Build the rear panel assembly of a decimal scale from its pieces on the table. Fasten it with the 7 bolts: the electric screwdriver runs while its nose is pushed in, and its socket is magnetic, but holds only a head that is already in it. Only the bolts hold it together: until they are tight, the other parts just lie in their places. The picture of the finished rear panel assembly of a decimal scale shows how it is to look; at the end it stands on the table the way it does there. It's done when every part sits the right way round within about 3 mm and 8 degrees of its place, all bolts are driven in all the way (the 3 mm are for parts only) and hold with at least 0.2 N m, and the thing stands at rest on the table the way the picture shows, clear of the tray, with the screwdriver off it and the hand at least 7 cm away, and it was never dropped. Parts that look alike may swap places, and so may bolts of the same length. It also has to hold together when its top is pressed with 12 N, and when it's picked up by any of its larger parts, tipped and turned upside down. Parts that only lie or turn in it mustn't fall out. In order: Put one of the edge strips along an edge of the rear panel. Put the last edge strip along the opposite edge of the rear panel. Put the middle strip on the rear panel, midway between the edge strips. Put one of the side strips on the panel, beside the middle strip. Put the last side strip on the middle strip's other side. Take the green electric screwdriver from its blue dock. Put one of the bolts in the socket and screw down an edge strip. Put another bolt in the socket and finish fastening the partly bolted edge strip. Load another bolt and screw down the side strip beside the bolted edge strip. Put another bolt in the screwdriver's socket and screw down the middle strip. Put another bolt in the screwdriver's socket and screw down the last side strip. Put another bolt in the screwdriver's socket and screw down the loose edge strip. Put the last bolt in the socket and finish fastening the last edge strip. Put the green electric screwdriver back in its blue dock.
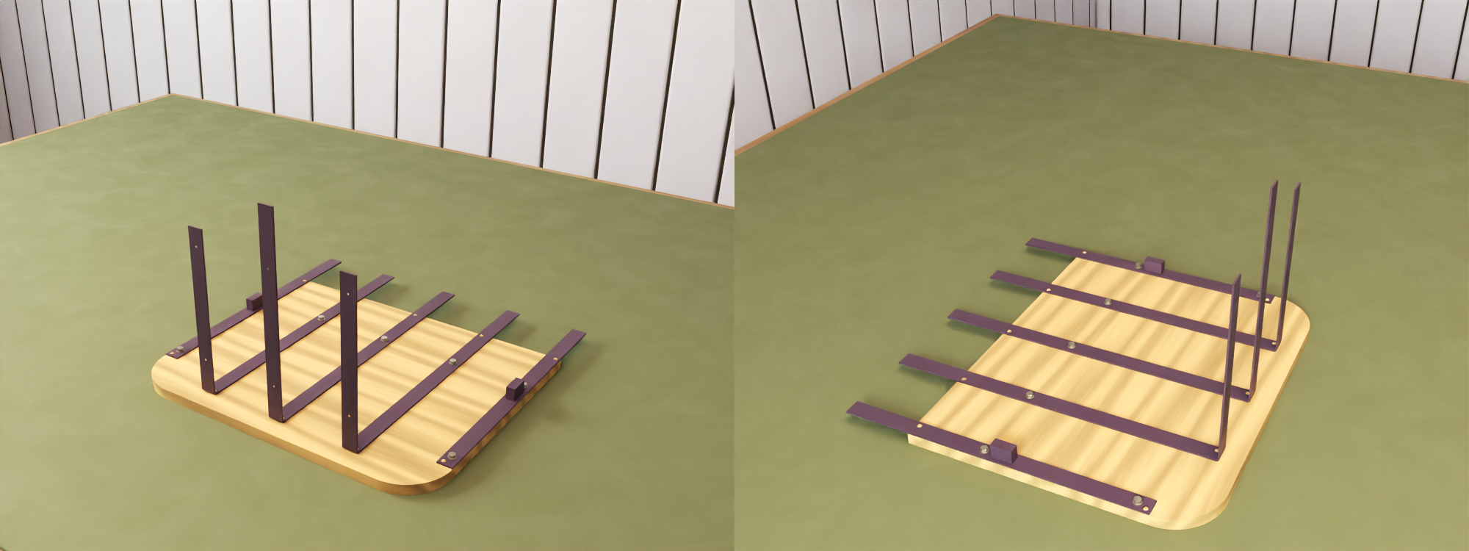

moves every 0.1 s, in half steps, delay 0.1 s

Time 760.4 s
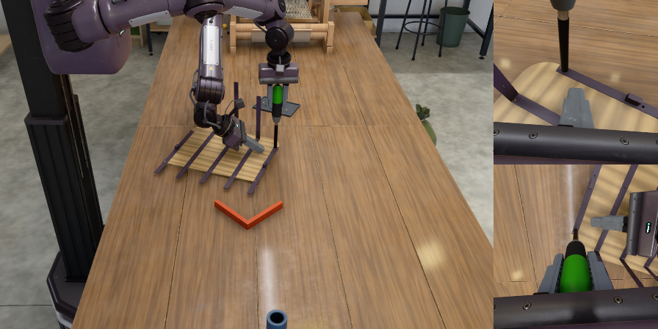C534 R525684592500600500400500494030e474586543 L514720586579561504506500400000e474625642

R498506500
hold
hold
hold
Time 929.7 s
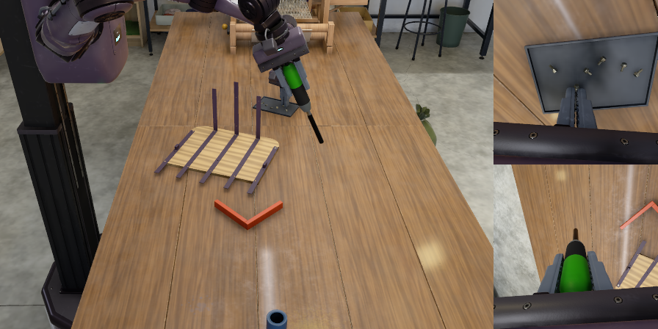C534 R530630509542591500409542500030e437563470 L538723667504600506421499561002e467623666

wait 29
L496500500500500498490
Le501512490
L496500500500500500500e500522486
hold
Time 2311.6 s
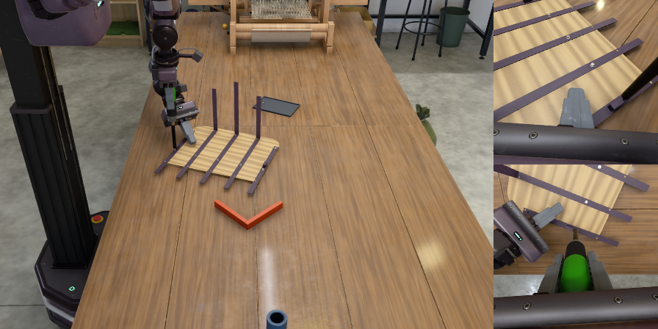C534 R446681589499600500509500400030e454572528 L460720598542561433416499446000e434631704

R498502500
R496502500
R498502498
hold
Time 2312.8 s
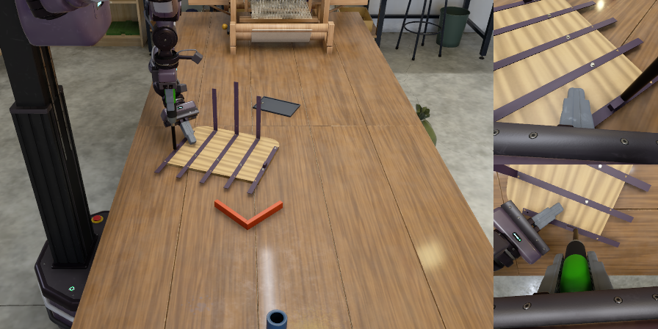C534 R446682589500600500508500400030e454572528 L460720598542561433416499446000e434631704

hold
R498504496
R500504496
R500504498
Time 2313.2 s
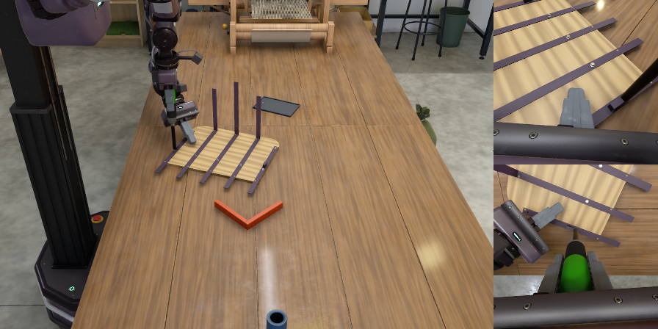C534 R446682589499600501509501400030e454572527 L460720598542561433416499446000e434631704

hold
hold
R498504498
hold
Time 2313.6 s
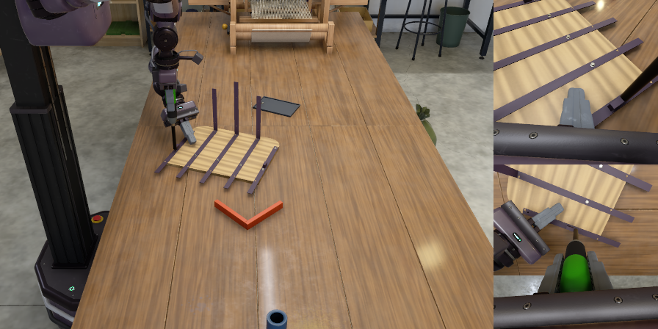C534 R446682589499600500509501400030e454573527 L460720598542561433416499446000e434631704

hold
R496506498
hold
hold
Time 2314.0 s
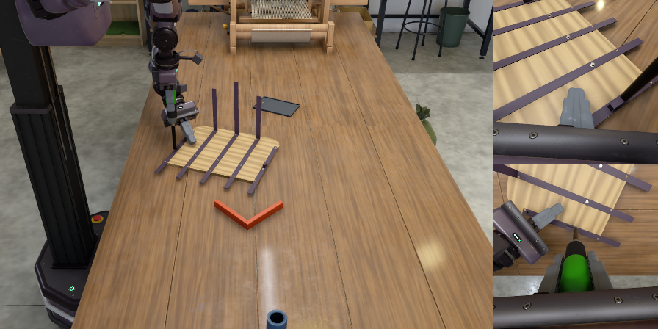C534 R446682589499600500508500400030e454573528 L460720598542561433416499446000e434631704

hold
hold
R498506498
hold
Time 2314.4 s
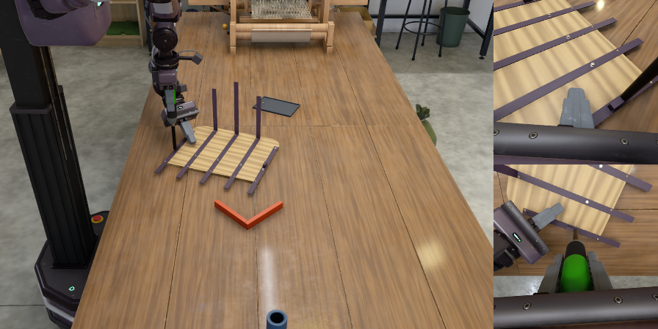C534 R446682589499600500508500400030e454573528 L460720598542561433416499446000e434631704

hold
hold
R496506498
hold
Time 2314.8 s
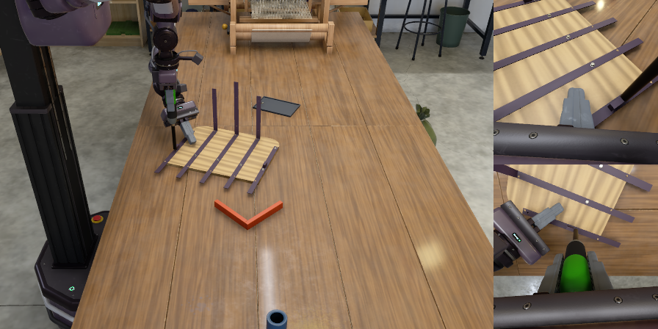C534 R446682589499600500509500400030e454573528 L460720598542561433416499446000e434631704

hold
R498506498
hold
hold
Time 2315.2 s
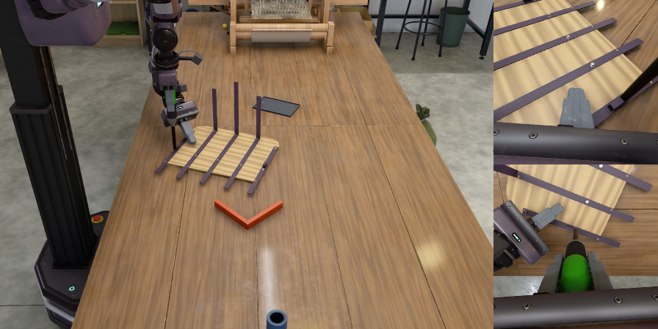C534 R446683589499600500509500400030e454573528 L460720598542561433416499446000e434631704

hold
R496508498
hold
hold
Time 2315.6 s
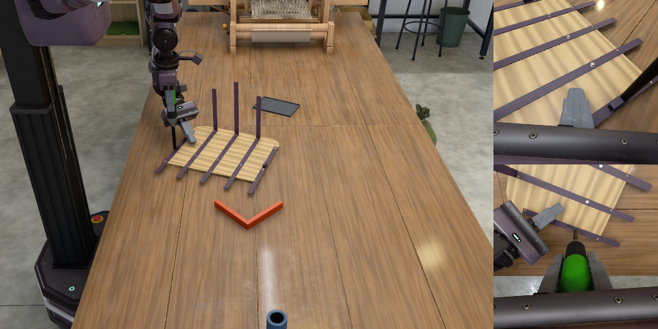C534 R446683589499600500508500400030e454573528 L460720598542561433416499446000e434631704

hold
hold
hold
R498508498
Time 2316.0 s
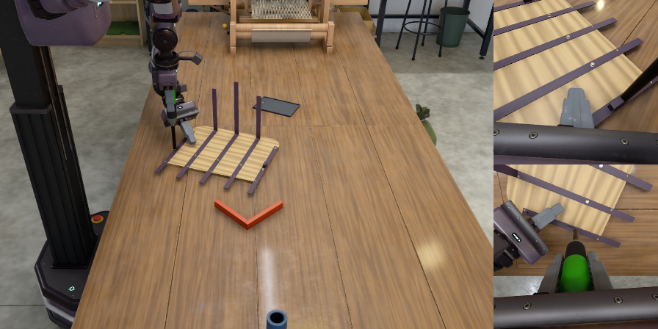C534 R446683589499600500508500400030e454573528 L460720598542561433416499446000e434631704

R498508498
hold
R498510496
hold
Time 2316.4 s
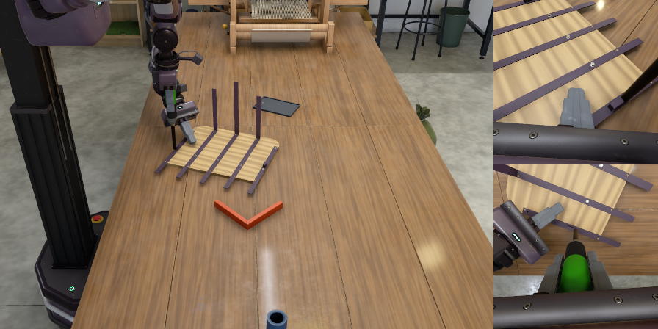C534 R446683589499600500509501400030e454573528 L460720598542561433416499446000e434631704

hold
hold
hold
hold
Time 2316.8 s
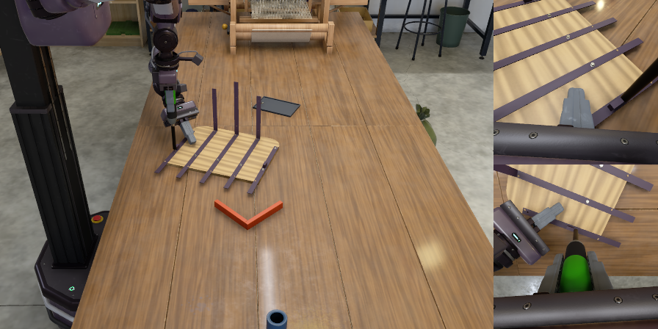C534 R446683589499600501509501400030e454573527 L460720598542561433416499446000e434631704

hold
R498510498
hold
R498498498500500500500
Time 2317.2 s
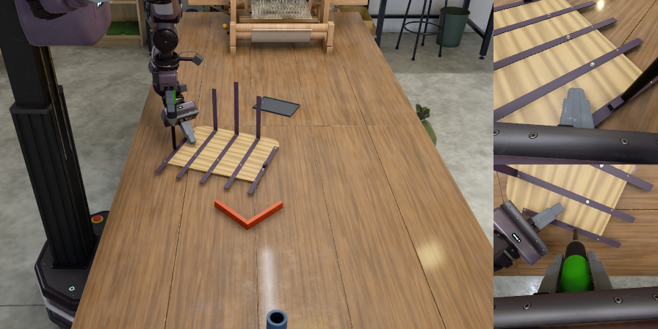C534 R446683589499600501509501400030e454573528 L460720598542561433416499446000e434631704

hold
hold
hold
L498500500
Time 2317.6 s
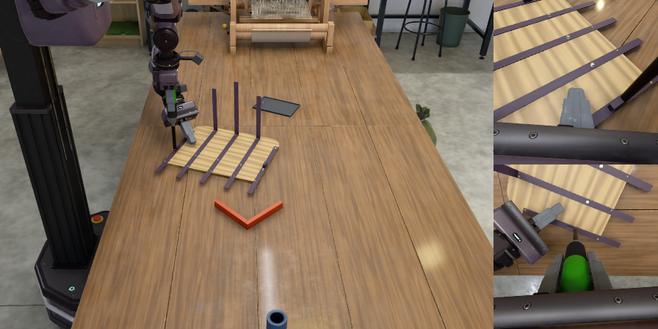C534 R446682589499600501509501400030e454573527 L460720598542561433416499446000e434631704

hold
hold
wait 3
R494500497498502498500
R492492497
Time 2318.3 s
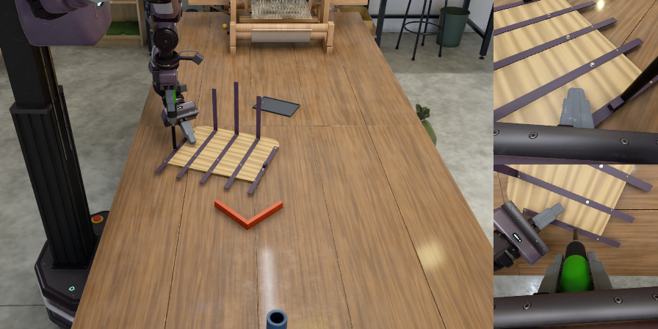C534 R446682589499600501508501400030e454573527 L460720598542561433416499446000e434631704

R493484495496500500500
R490476499
R490478501
R492486499
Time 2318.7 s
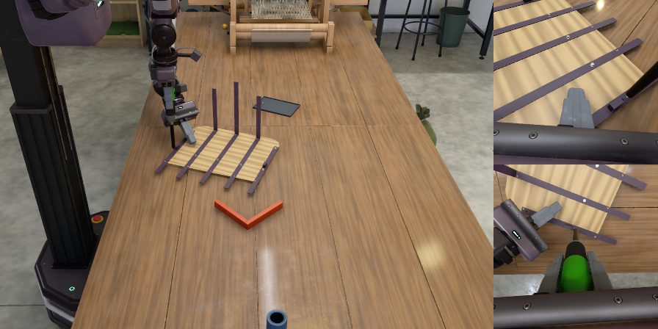C534 R445679588500600499508499400030e453570528 L460720598542561433416499446000e434631704

hold
R498498500
hold
hold
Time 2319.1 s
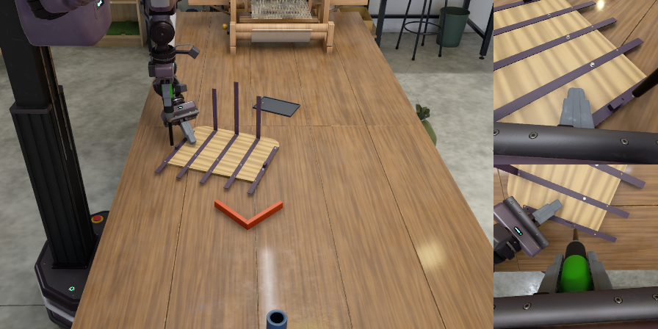C534 R444678588500600499508499400030e453570527 L460720598542561433416499446000e434631704

hold
hold
hold
hold
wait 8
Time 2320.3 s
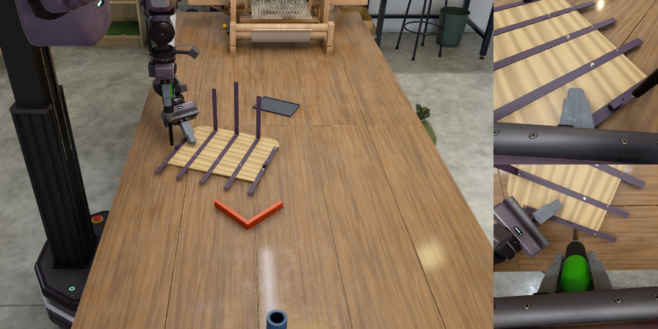C534 R444678588500600499508499400030e453570527 L460720598542561433416499446000e434631704

hold
hold
hold
hold
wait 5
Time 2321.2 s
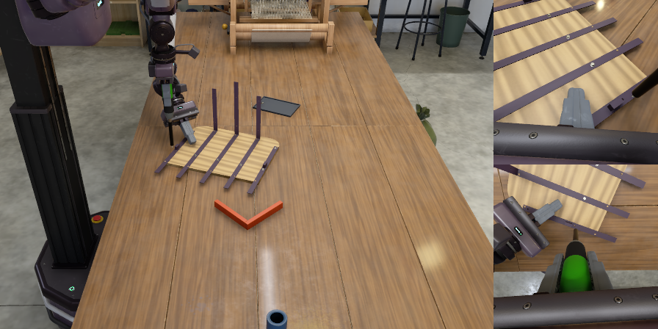C534 R444678588500600499508499400030e453570527 L460720598542561433416499446000e434631704

hold
hold
hold
hold
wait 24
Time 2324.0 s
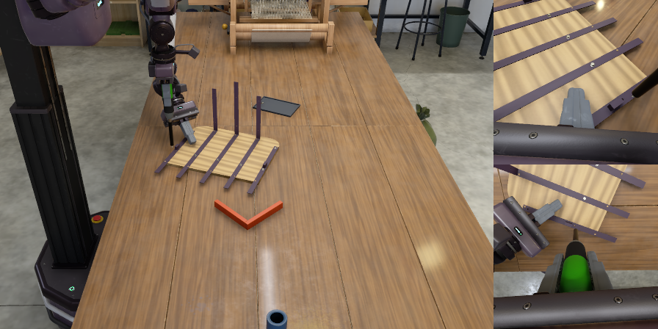C534 R444678588500600499508499400030e453570527 L460720598542561433416499446000e434631704

hold
hold
hold
hold
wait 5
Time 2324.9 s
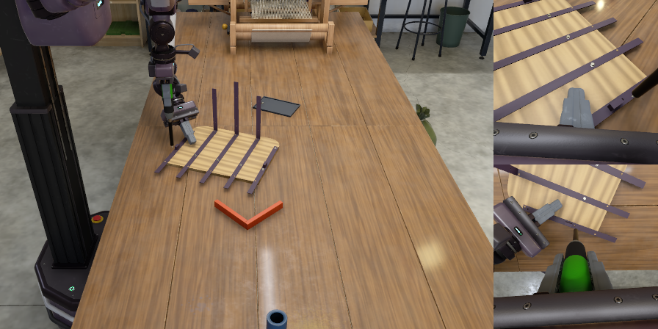C534 R444678588500600499508499400030e453570527 L460720598542561433416499446000e434631704

hold
hold
hold
hold
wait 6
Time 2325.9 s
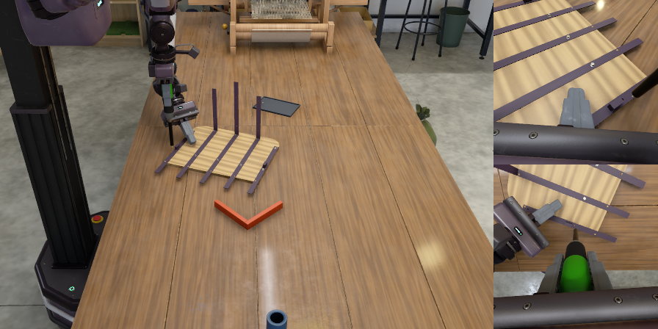C534 R444678588500600499508499400030e453570527 L460720598542561433416499446000e434631704

R500500500
R502504500
R504506502
R504508502
R504506502
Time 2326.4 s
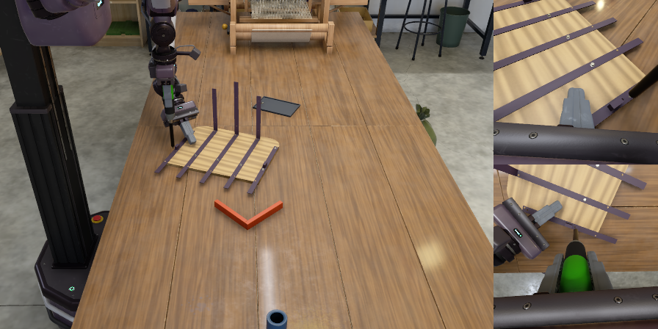C534 R445679589500600499508499400030e454571528 L460720598542561433416499446000e434631704

R502506502
R500504500
R498504500
R498504500
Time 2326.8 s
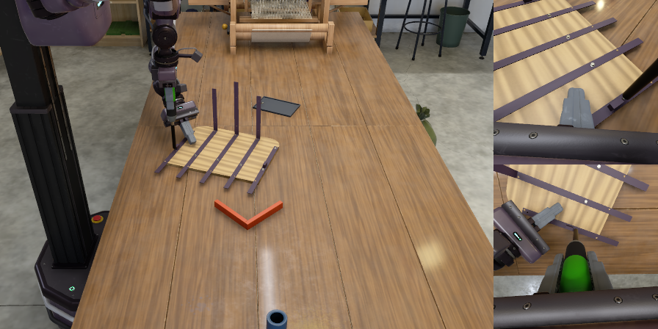C534 R446681589500600499508499400030e454572529 L460720598542561433416499446000e434631704

R498504500
R498502498
R498500498
R498500498
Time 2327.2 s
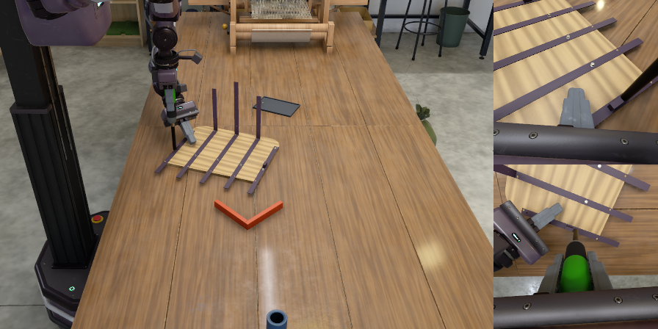C534 R446682589500600499508499400030e454573528 L460720598542561433416499446000e434631704

R498500500
R498500502
hold
hold
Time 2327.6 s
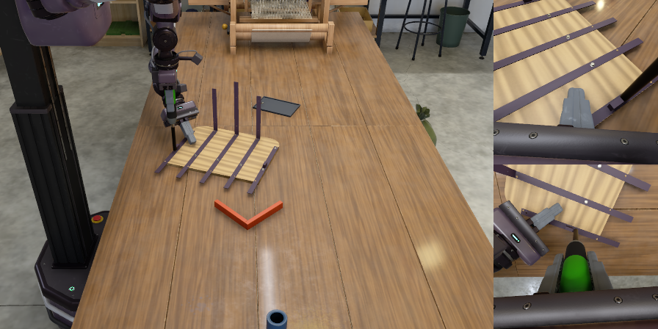C534 R446683589500600499508499400030e455573529 L460720598542561433416499446000e434631704

R496498500
hold
R496498498
hold
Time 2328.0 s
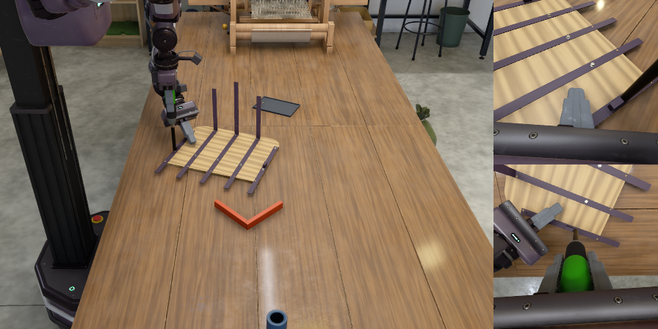C534 R446683589500600499508499400030e455574529 L460720598542561433416499446000e434631704

R498498498
R500498498
R500500500
R500500500
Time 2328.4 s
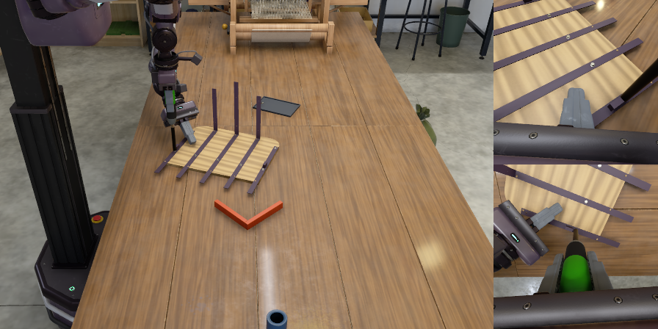C534 R446683589500600499508499400030e454574529 L460720598542561433416499446000e434631704

hold
R498500500
hold
hold
R498502500
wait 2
R498502500
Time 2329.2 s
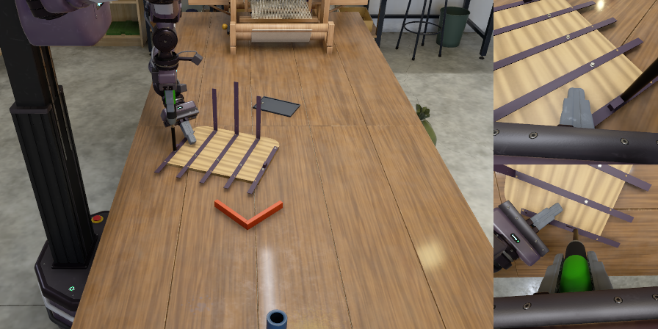C534 R446683589500600499508499400030e455574529 L460720598542561433416499446000e434631704

hold
hold
hold
R498504500
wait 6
R498504500
hold
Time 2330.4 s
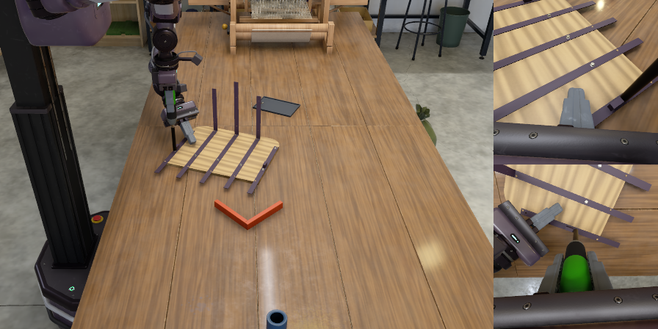C534 R446684589500600499508499400030e455574529 L460720598542561433416499446000e434631704

hold
hold
R498504500
hold
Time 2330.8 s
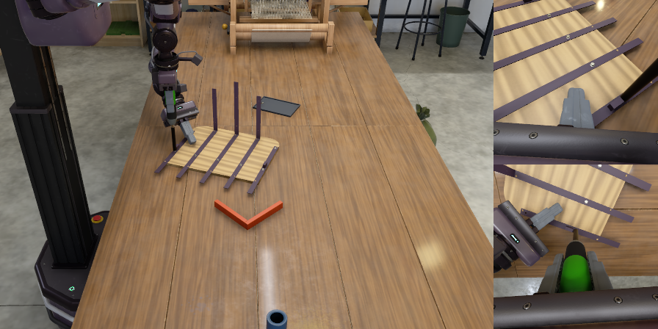C534 R446684589500600498508499400030e455574529 L460720598542561433416499446000e434631704

hold
hold
R498504498
hold
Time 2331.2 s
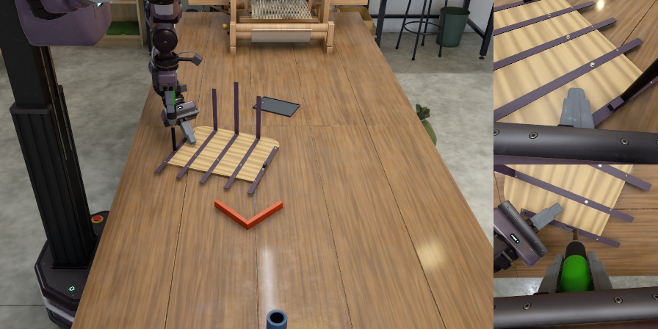C534 R446684589500600499508499400030e455574529 L460720598542561433416499446000e434631704

hold
hold
R498506500
hold
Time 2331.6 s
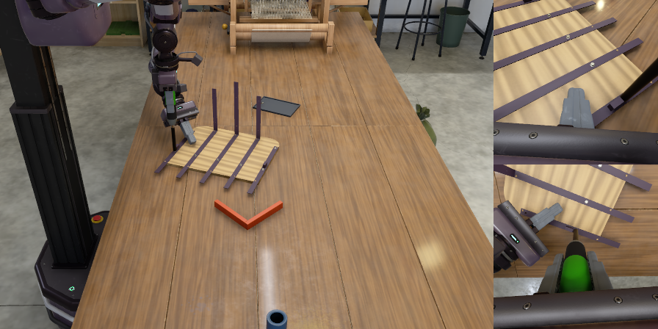C534 R446684589500600499508499400030e455574529 L460720598542561433416499446000e434631704

hold
hold
hold
hold
